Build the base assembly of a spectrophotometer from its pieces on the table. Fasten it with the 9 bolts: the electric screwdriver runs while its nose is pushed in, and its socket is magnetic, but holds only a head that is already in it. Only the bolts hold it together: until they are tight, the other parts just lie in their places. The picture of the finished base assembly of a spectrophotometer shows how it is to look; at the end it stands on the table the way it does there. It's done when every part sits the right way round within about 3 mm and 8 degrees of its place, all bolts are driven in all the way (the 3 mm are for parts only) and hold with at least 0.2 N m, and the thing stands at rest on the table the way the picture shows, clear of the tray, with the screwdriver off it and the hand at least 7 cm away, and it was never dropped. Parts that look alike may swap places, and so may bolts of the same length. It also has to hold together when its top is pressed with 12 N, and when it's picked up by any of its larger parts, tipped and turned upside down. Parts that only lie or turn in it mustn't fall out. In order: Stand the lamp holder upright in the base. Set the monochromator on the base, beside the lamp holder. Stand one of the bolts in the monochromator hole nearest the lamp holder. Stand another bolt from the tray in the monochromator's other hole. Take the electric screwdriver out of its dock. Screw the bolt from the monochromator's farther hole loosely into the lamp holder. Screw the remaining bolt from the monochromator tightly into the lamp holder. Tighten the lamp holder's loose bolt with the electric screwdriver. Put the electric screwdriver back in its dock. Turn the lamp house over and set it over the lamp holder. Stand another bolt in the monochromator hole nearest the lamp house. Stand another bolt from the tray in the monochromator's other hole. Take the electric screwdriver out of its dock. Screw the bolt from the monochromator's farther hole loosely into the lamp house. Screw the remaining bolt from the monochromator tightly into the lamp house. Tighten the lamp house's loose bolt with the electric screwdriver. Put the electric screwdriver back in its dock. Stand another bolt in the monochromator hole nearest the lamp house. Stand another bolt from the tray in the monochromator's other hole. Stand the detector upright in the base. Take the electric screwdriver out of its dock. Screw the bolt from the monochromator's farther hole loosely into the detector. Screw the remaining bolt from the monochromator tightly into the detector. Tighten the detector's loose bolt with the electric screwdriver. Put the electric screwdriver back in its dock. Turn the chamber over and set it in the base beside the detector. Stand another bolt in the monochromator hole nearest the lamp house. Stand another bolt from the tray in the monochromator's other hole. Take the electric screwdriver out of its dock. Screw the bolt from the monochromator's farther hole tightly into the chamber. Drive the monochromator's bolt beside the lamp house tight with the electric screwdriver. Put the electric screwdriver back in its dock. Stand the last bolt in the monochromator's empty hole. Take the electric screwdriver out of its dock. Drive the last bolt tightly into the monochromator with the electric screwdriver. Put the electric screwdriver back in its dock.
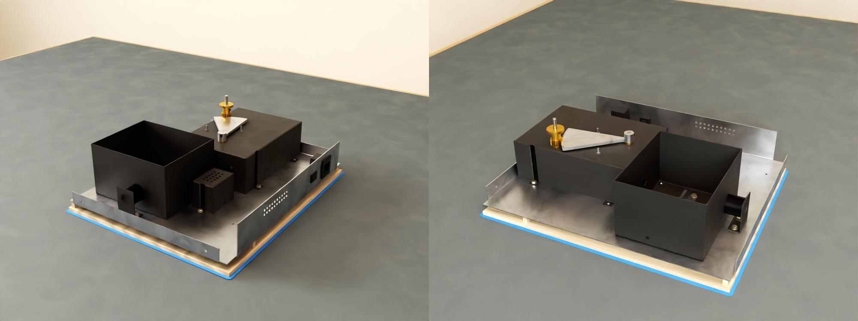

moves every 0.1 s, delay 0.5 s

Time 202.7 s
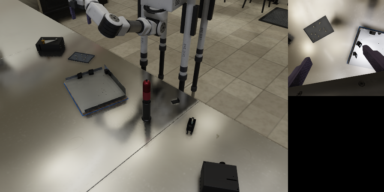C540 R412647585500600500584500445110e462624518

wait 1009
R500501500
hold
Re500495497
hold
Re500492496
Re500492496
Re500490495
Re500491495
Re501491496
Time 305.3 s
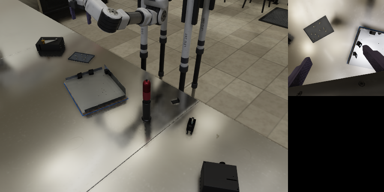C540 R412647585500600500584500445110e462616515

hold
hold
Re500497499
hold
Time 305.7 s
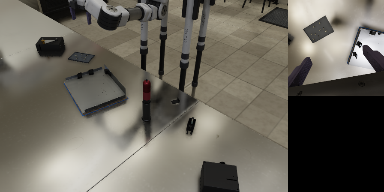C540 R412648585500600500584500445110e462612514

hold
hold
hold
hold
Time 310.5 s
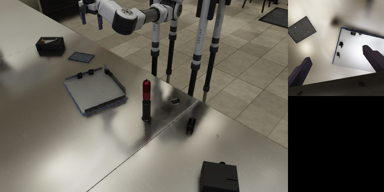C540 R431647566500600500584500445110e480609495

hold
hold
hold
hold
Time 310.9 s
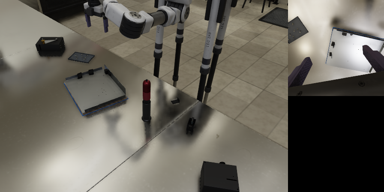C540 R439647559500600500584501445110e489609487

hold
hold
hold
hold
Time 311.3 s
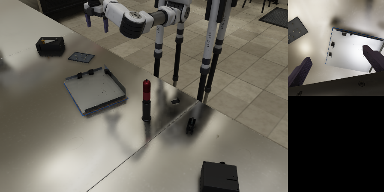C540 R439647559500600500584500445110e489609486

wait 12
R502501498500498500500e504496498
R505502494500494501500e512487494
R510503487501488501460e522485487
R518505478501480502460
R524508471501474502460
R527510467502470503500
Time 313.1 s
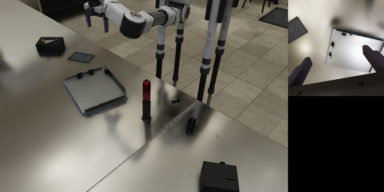C540 R439647559500600500584500445110e489609486

R529511466503468502500
R530512465502468501460
R530511464502468501460
R530511464503467501460
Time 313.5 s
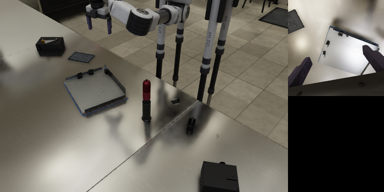C540 R443649553498600501592502462110e498604481

R530510465503467501460
R529511465503468500460
R529512465503468500462
R529512465503468500500e556512505
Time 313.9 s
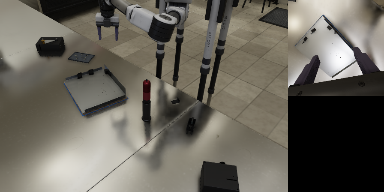C540 R454653540494600502600506502073e521607472

R529512466503468500500
R529513467503468499500
R531513468503468499500
R533513469503468500500
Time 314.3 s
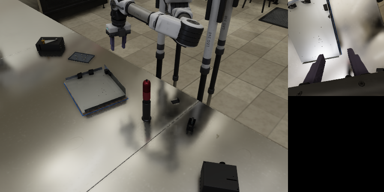C540 R469658523491600503583506555042e547610468

R536514471503468500500
R537515473504468499500
R536515474504468499500
R534514474504468500500e539512531
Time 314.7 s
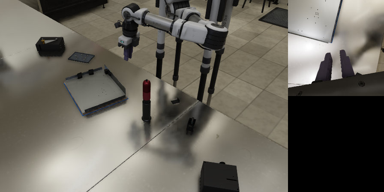C540 R482664508490599503547502588018e572615472

R534514474504468500500
R535515474504468500500
R535516475505468500500
R535516474505468501500
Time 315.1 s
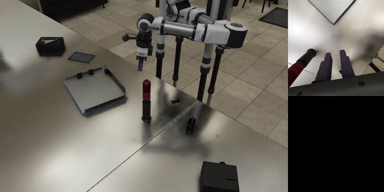C540 R498670495488599503499497600018e594619484

R534516474505468501500
R535516475506468501500e519514528
R535516475507468502500
R533515474507468503500
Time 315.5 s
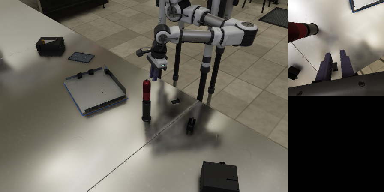C540 R513677484486599504452490587018e610624498

R533515474508469503500
R534518475509469503500
R535518474510469503500
R535518474510469503500
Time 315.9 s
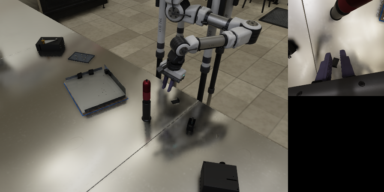C540 R529684473482598505417482553018e620629511

R534517475511469503500
R534516476512469504500
R534517476513470505500e498514502
R534517475515471505500
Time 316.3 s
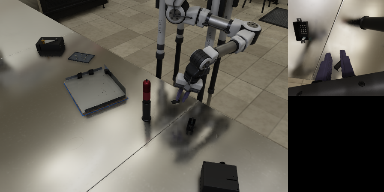C540 R544691462474596507404474506018e624635521

R533518475516471505500
R534518475517471505500
R533518476517473505500
R531517477517475505500
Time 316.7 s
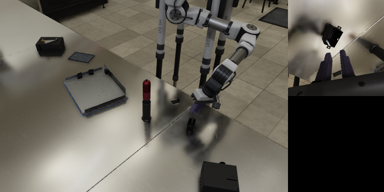C540 R557698453466594509412472462018e625639524

R525514481514479504500
R517510486510486503500
R510505492506492502500
R504502496502497500500
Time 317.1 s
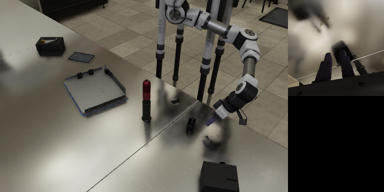C540 R574706441452587513445481418018e622644521

R501501499
hold
hold
hold
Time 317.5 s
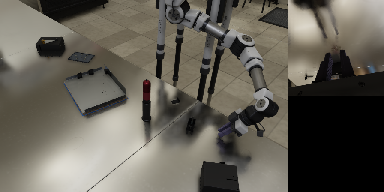C540 R585712433442580514472497404018e617647513

hold
hold
hold
hold
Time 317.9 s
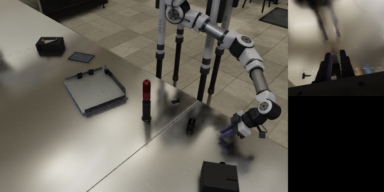C540 R587713432441579514476500403018e616647512

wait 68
R500500500499500500500
R501501501498500501500
R501502501496500502500
R499504502495500502500
R497505503495500502500
R497505502496500501500
R497504501
R498503501499500500500
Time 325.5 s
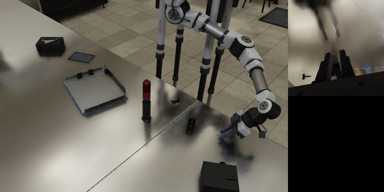C540 R587713432440579513476498403018e617648513

R498502500
hold
hold
hold
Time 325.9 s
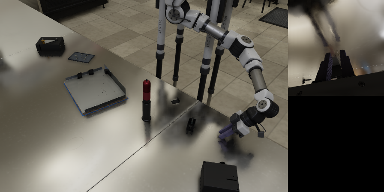C540 R586715433438578507476491403018e618650517

hold
hold
hold
hold
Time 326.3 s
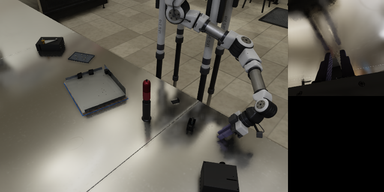C540 R585716433438579507476490403018e618651517

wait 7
R500502500e499505500
R500504500
R500505500
R500500500
hold
hold
hold
hold
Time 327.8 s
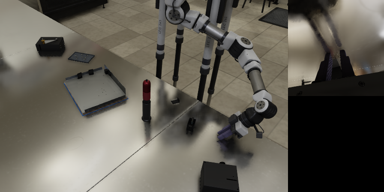C540 R585716433438578507476490403019e618652517

hold
hold
hold
hold
R500500500500500500482
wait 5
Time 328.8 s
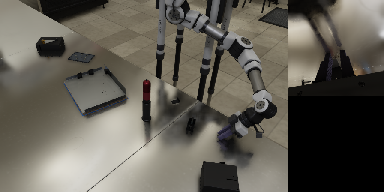C540 R585716433438579507476490403018e618652517

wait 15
R500496500
R500489500e500489500
R500485500
R500489500e499488499
hold
hold
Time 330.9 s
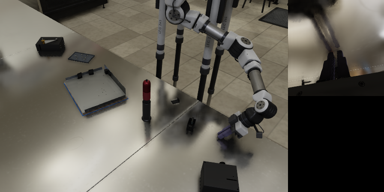C540 R585716433438578507476490403008e618652517

hold
hold
hold
hold
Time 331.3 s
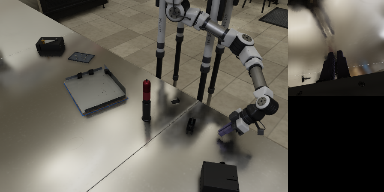C540 R585712433438579507476490403008e618648518

hold
hold
hold
hold
hold
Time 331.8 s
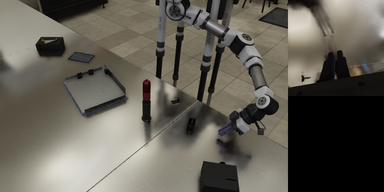C540 R585711433438578507476490403008e618647517

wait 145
R500499500
R500497500
R501494500
R501493500
R500494500
R500495500
R500496500
hold
hold
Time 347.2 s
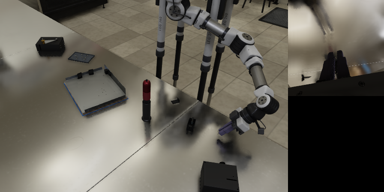C540 R585710433438579507476490403008e619647518

hold
hold
hold
hold
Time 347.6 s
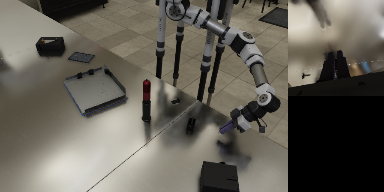C540 R585708433438579507476490403008e619646518

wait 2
B497497500
B493492500
B487485500
B482479500
B477474500
B473470500
B470467500
B468464500
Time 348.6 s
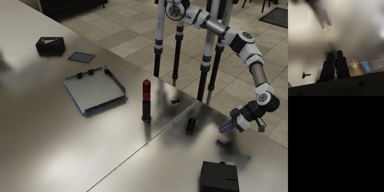C540 R585708434438578507476490403008e619646520

B466461500
B464459500
B463459500
B464459500
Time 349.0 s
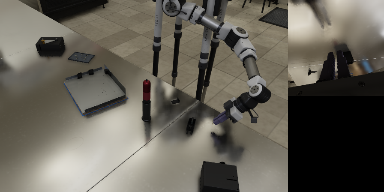C540 R581708448438578507476490403008e615646534

B465461500
B467463500
B469466500
B473469500
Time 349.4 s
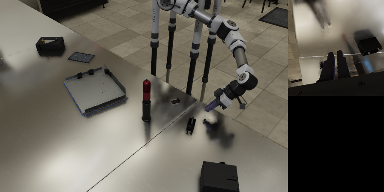C540 R576708467438578507476490403008e609646555

B477473500
B481478500
B486484500
B491490500
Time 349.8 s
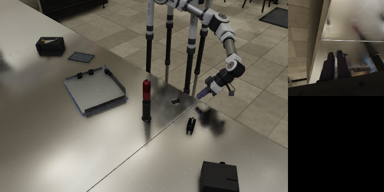C540 R569708493438579507476490403008e603646578

hold
hold
hold
hold
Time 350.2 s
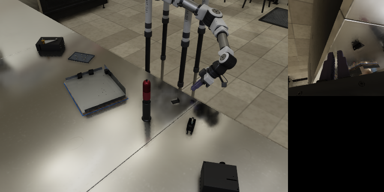C540 R564708508438579507476490403008e598646593

hold
hold
hold
hold
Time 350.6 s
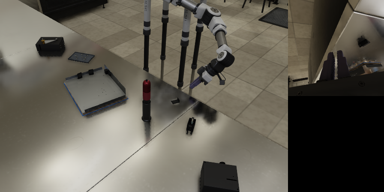C540 R564708511438579507476490403008e597646596

hold
hold
hold
hold
hold
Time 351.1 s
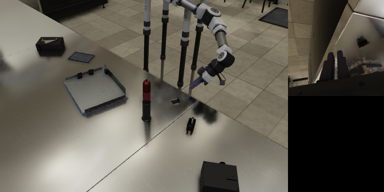C540 R564708511438579507476490403008e597646596

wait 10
R498500500499500499500
R493499500498501498500
R486498500496502495500
R477497500493502492500
R469496500491503490500
R464496499489504489500
R461496499489504488500
R461496500490504489500
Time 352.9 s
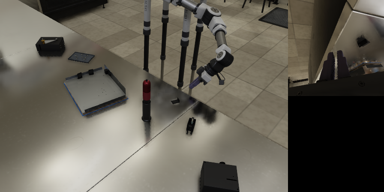C540 R562708511440579506476489404008e598645597

R461495501490504489500
R462494500491504489500
R462494500491505489500e492488480
R462495500491505489500
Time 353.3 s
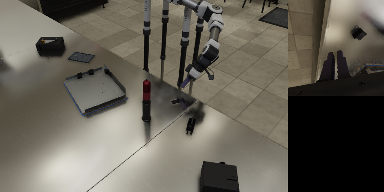C540 R552706511450587499470482406008e600642599

R461494500492505489500
R461493500492505489500
R462494500492505489500
R463494499492505489500
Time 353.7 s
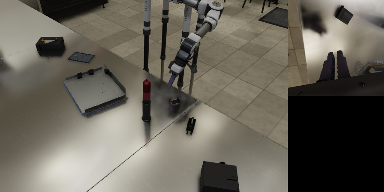C540 R533704511468594487459474412008e599635594

R463494500493505489500
R462494501493505489500
R463494501492505489500
R463493501492505489500
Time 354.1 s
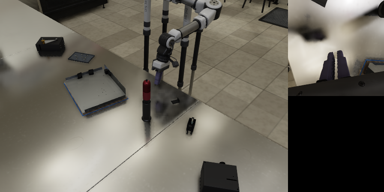C540 R518702511481596478449471419008e593630583

R462493501492505488500
R461494501492504487500
R460496500492504487500
R459500499492504486500
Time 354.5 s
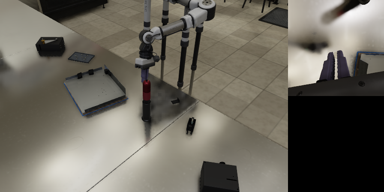C540 R499699510497594467437473427008e580625569

R460505499492504486500
R462510500491504486500
R464514500492504487500
R466517500492503487500
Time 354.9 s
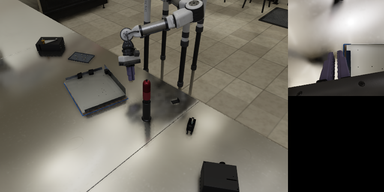C540 R482696511511589456428477435008e561622556

R468519500493503487500
R471519500493503488500
R476516500494502491500
R483512501496501494500
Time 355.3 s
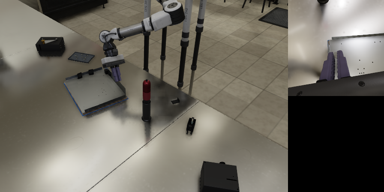C540 R465698510526579445420486442008e535622547

R490507501498501496500
hold
hold
hold
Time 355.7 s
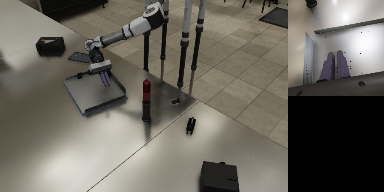C540 R451706510538566435416496447008e510628547

R500500500
hold
hold
hold
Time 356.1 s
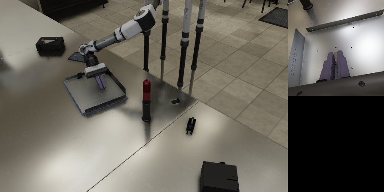C540 R446710510542561432415500448008e501631549

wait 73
R500501500
R500502499
R500503498
R500503499
R500503499
R500502499
R500501500
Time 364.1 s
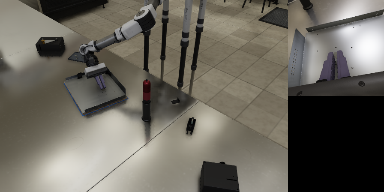C540 R446710510541561433415500448008e501631549

hold
hold
hold
hold
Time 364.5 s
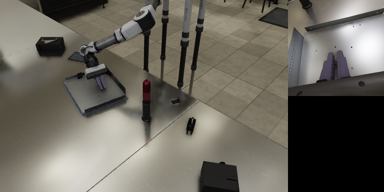C540 R446711509542561433415500448008e501632549

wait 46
R501500500
hold
R501500500
hold
hold
hold
hold
